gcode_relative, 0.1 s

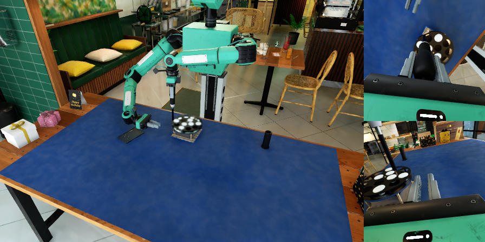R 596 -127 123, -1 100 -3, 100 1 0, 14. L 517 -60 308, 1 -1 -100, -97 -26 -1, 35. Base. Camera 1598 478 915, -76 -34 -55, -40 91 0

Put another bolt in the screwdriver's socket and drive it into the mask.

T2 G91 G1 X-16.0 Y9.3 Z-1.6 A0.0 B0.0 C0.0 S0.1
